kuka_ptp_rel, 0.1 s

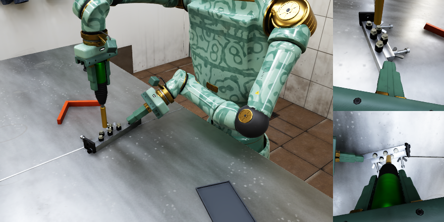R joints 111 7 -93 64 -118 111 96, 589 -24 202, 0 0 -100, 97 25 0, 36. L joints 55 16 -88 112 13 -98 -71, 488 -38 33, 84 -23 -48, -27 -96 0, 0. Torso joints 237. Base. Camera 951 760 613, -52 -68 -51, -79 61 0

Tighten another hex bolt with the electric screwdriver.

R: PTP_REL {A1 -0.22, A2 0.11, A3 0.13, A4 0.90, A5 -0.13, A6 -0.17, A7 0.88}
R: GRIP(25.9)
L: PTP_REL {A1 0.00, A2 0.00, A3 -0.05, A4 -0.10, A5 -0.07, A6 0.10, A7 0.03}
